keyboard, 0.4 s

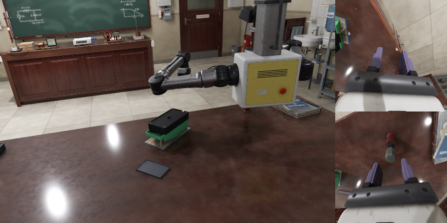R 530 539 1677, 0 100 0, 99 0 13, 48. L 84 545 1734, -1 100 2, 44 -1 90, 41. Base. Camera 779, -2 41 91, 100 6 0

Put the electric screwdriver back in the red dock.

esc
